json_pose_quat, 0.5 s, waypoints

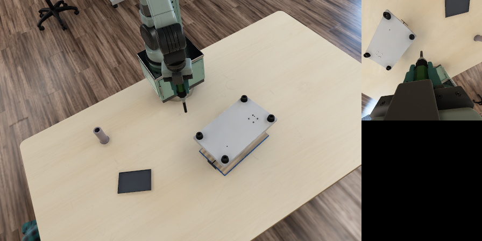R 324 -103 374, 0 1 -100, -47 -88 0, 32. Camera 894 -322 1084, -53 18 -83, 49 86 -13
{"arm": {"position": [0.324, -0.103, 0.374], "rotation": [0.002, -0.970, 0.242, 0.002], "gripper": 0.032}}

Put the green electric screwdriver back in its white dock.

{"arm": {"position": [0.242, -0.280, 0.357], "rotation": [-0.001, -0.970, 0.242, 0.003], "gripper": 0.000}}
